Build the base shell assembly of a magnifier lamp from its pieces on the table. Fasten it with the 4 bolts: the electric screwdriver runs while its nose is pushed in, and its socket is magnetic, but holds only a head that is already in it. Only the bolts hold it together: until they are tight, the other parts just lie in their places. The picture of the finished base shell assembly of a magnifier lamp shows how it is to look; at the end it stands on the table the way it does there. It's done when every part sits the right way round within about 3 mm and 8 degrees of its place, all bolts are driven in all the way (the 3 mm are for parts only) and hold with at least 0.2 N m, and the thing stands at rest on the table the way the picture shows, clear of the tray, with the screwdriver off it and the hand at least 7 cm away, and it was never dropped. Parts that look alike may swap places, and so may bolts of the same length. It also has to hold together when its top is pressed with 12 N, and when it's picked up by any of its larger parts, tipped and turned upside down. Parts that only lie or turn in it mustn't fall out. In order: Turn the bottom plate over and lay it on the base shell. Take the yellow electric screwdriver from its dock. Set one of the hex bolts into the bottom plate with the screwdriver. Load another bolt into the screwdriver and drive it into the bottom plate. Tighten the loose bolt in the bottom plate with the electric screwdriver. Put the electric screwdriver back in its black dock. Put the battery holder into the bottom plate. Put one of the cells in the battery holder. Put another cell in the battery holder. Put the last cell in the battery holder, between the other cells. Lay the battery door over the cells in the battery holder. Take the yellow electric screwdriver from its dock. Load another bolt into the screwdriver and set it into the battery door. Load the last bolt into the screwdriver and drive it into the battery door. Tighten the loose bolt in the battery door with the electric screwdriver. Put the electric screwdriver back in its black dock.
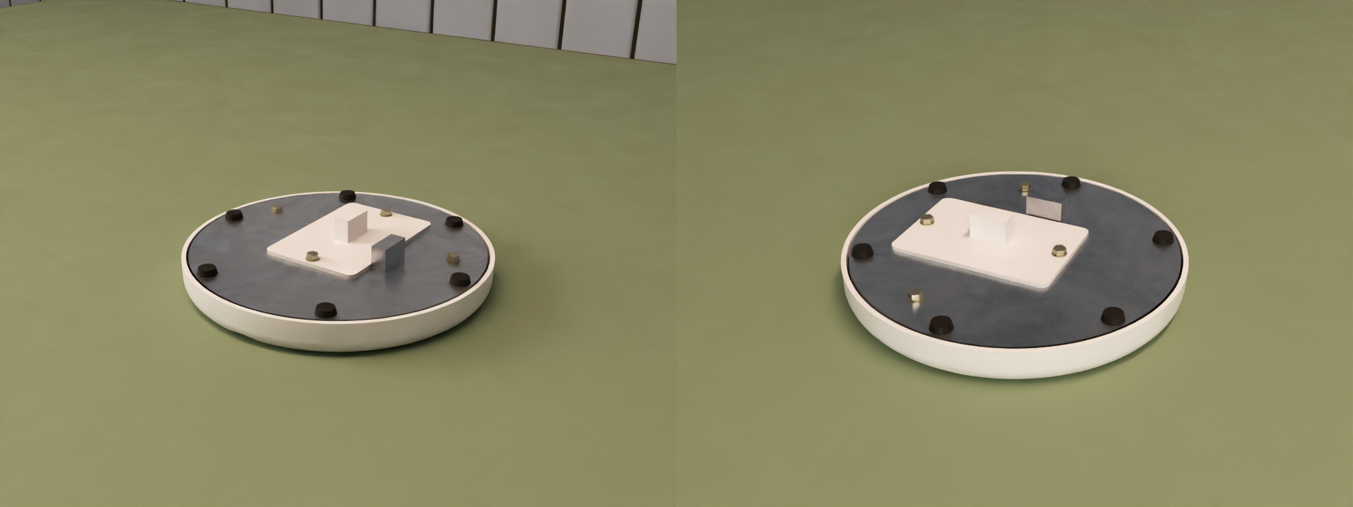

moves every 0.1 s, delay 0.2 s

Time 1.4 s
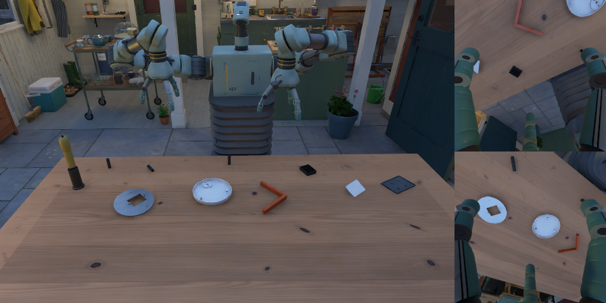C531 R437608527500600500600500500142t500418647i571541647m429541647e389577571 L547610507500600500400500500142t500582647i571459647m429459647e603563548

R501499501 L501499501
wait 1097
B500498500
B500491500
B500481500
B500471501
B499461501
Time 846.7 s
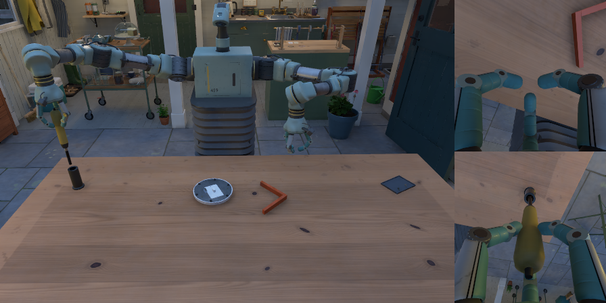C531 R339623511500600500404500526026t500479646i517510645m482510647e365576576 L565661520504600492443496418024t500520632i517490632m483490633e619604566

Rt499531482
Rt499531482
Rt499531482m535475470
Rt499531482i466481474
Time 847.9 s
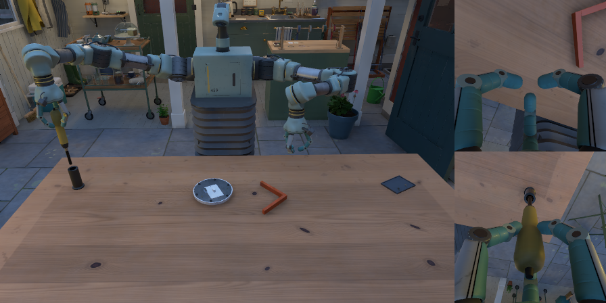C531 R339623511500600500404500526025t500479646i518509645m482511647e365576576 L565661520504600492443496418024t500520632i517490632m483490633e619604566

Rm535474469
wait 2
Rt499531481
Rt499531481
Rt499531481
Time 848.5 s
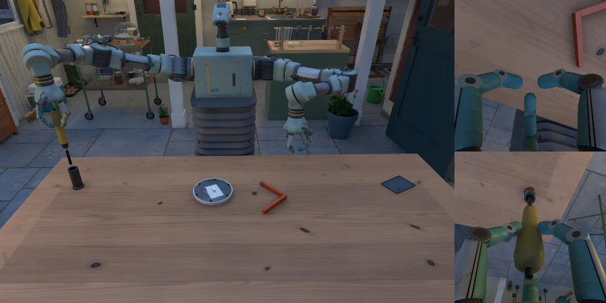C531 R339623511500600500404500526025t500479646i517510645m482511647e365576576 L565661520504600492443496418024t500520632i517490632m483490633e619604566

Rt499531481i468480475
Rt499531481
Rt499531481
R501495502t499531481
R501491502t499531481i469479475
R501487501t499531481m537477469
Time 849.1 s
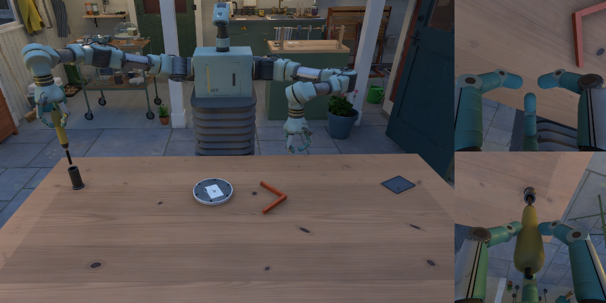C531 R339623511500600500404500526025t500479646i517511645m481509647e365576576 L565661520504600492443496418024t500520632i517490632m483490633e619604566

R502486501t499531481e506499492
R502488502t499531481
Rt499531481
Rt499531481
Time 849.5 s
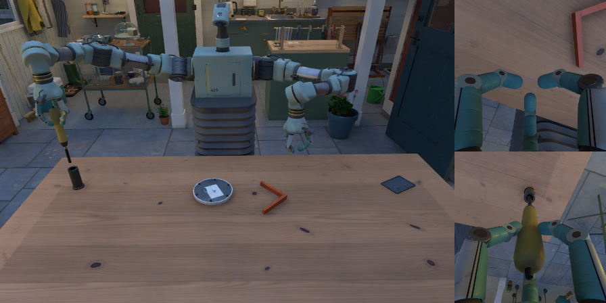C531 R339620511500600500404500526025t500479646i517510645m482510646e366575575 L565661520504600492443496418024t500520632i517490632m483490633e619604566

Rt499531481
Rt499531481
Rt499531481
Rt499531481
Rt499531481
Rt499531481i469479476 B500505500
Rt499531481 B500517500
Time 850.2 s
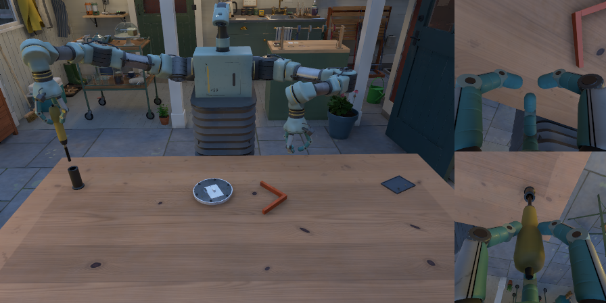C531 R339619511500600500404500526025t500479646i517510645m482510646e366575575 L565661520504600492443496418024t500520632i517490632m483490633e619604566

Rt499531481 B500533500
Rt499531481 B501548500
Rt499531481 B501558500
Rt499531481i468482476 B501563500
